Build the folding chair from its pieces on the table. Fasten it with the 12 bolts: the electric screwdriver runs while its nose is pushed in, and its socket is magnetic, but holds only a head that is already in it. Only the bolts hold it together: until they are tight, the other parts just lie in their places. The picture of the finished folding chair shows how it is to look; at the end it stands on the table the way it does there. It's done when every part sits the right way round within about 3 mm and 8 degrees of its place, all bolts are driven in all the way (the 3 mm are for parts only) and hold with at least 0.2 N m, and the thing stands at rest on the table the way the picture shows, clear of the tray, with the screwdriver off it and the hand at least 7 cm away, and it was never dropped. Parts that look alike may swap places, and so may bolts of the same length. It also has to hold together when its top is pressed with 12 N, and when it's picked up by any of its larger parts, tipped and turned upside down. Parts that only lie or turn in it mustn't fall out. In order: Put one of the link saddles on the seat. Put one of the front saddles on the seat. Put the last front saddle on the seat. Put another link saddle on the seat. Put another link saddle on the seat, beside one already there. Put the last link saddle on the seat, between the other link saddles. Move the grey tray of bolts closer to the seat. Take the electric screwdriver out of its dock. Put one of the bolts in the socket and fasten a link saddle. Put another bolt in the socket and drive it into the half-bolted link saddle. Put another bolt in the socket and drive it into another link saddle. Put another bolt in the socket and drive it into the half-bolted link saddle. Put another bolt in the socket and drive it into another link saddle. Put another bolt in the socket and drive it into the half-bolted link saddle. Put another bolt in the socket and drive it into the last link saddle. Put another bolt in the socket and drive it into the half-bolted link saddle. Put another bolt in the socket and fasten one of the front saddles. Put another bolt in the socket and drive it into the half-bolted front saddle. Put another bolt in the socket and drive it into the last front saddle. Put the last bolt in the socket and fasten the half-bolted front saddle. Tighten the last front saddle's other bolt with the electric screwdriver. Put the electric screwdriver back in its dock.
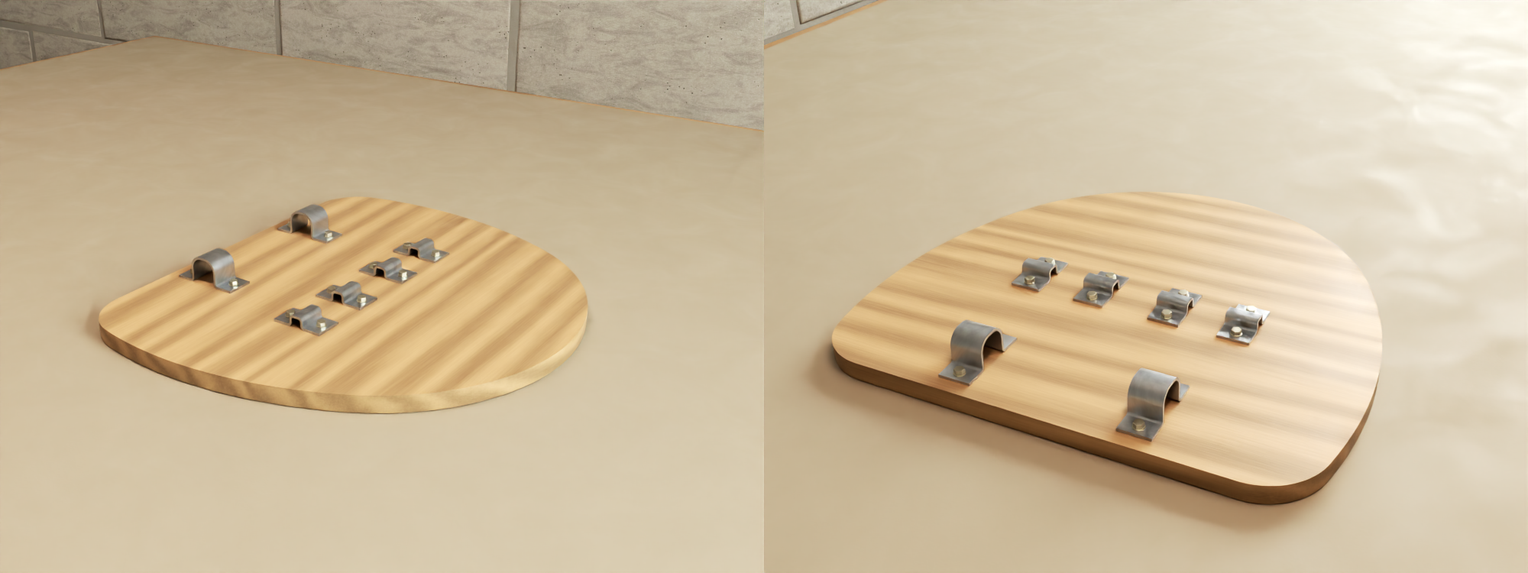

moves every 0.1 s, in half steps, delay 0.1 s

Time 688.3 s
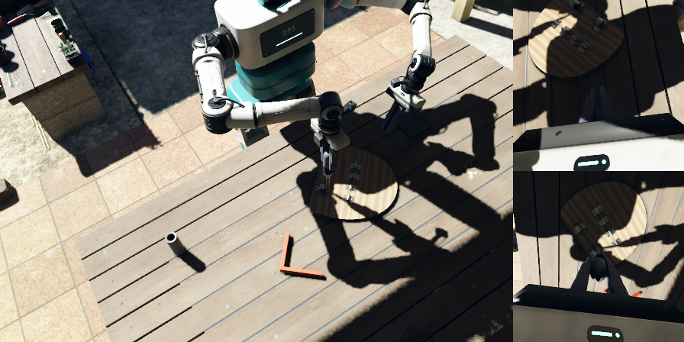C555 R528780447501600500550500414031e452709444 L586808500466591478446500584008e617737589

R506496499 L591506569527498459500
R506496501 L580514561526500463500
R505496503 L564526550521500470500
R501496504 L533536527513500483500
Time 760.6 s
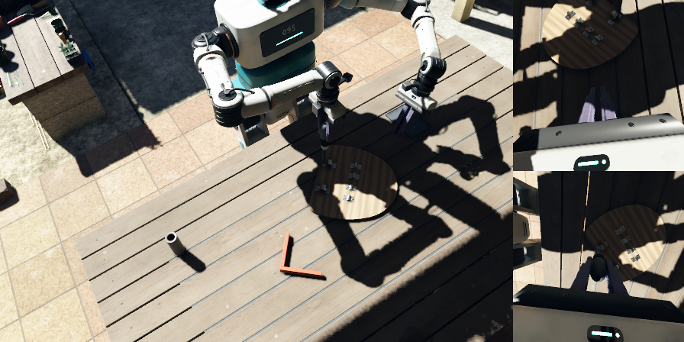C555 R528780476499600500551500414032e460706447 L595807495468591476441500581010e616739586

L583508569528496465500
R496498501 L580512565527496467500
R496500499 L572520554523496472500
R497500496 L553528537519498480500
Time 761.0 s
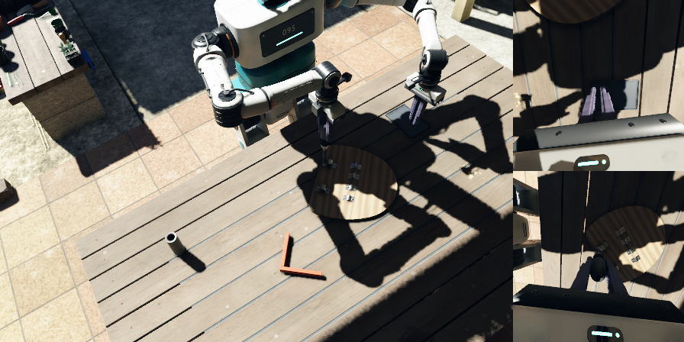C555 R528780477500600500551500414032e459706446 L613809510493600494438501579010e617734589

R499500496 L525536518508500490500
R502498498 L507534505
R504496499
R504496501
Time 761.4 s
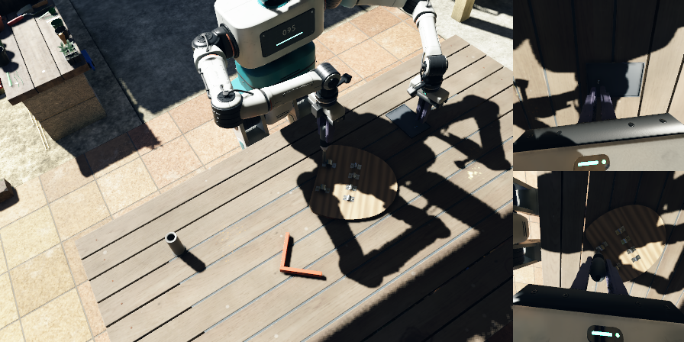C555 R528780476500600500551500414032e459706446 L620816515502600502438500578010e617736588

R504498501
R503498504
R499498504 L500500500
R496500503
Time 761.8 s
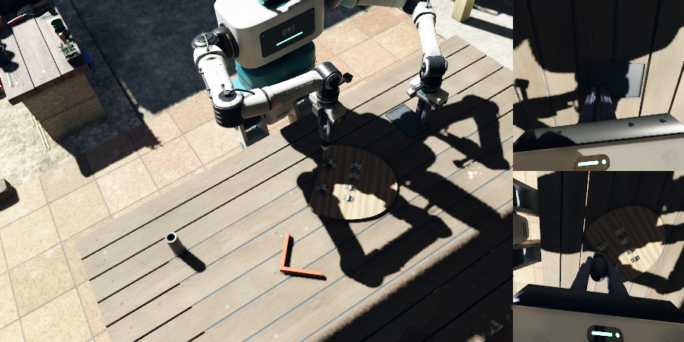C555 R528780476500600500551500414032e460706447 L620816515502600501438500578010e617736588

R496498501
R496498499
hold
R499498496
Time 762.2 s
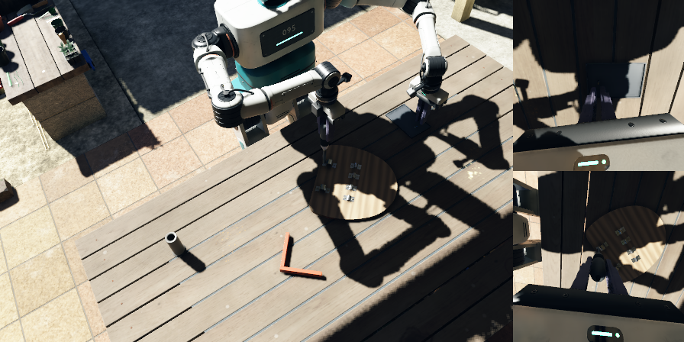C555 R528780477500600500551500414032e459706446 L620816515502600501438500578010e617736588

hold
R502500498
hold
R500498502
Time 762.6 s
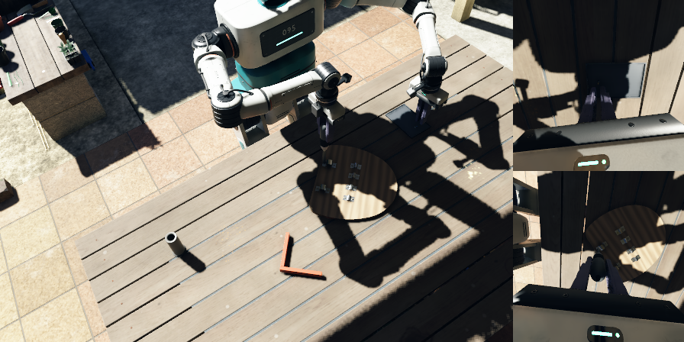C555 R528780476500600500551500414032e459706446 L620816515502600501438500578010e617736588

R498496500
R498498498
hold
hold
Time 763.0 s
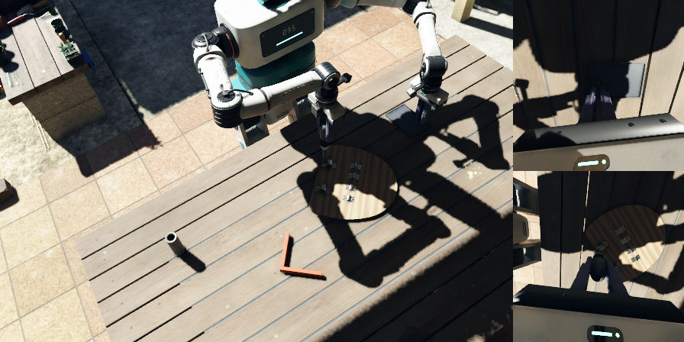C555 R528780476500600500551500414032e459706446 L620816515502600501438500578010e617736588

R500500502
hold
hold
hold
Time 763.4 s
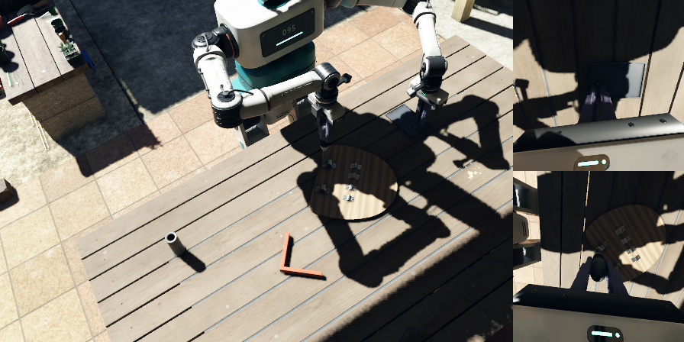C555 R528780476500600500551500414032e459706446 L620816515502600501438500578010e617736588

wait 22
R500498498 L498508498502502500500
R497500496 L495520495502508500500
R497502496 L495524495500510500500
R500502498 L497520496
